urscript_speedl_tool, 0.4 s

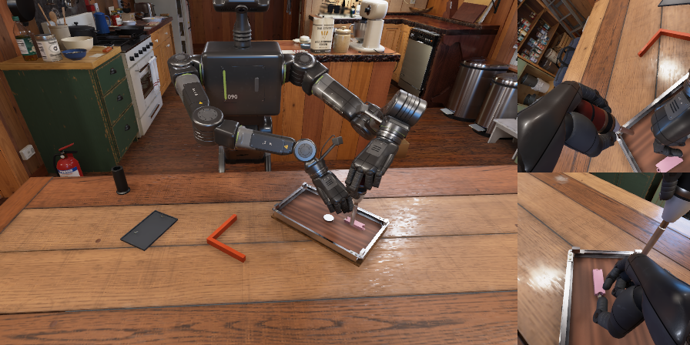R 266 600 731, 38 91 17, 41 0 -91, 4, tips 17 33 106, 18 61 108, 6 43 74, -10 40 66, -21 39 59. L 259 455 626, 0 100 0, 76 0 65, 27, tips 15 -26 124, 24 -67 125, 5 -68 125, -10 -43 56, -22 -42 51. Base. Camera 658, 0 54 84, 100 0 0

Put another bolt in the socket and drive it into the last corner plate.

speedl(in_tool([0.000, 0.000, 0.000, 0.00, 0.00, 0.00]), a=5) # right
rq_move(243) # right
set_thumb([0.000, 0.000, 0.000]) # right
set_index([0.000, 0.000, 0.000]) # right
set_middle([0.000, 0.000, 0.000]) # right
set_ring([0.000, 0.000, 0.000]) # right
set_little([0.000, 0.000, 0.000]) # right
speedl(in_tool([0.002, -0.001, -0.036, 0.00, 0.00, 0.00]), a=5) # left
rq_move(222) # left
set_thumb([0.000, 0.000, 0.000]) # left
set_index([0.000, 0.000, 0.000]) # left
set_middle([0.000, 0.000, 0.000]) # left
set_ring([0.000, 0.000, 0.000]) # left
set_little([0.000, 0.000, 0.000]) # left
set_base([0.000, 0.000, 0.000])
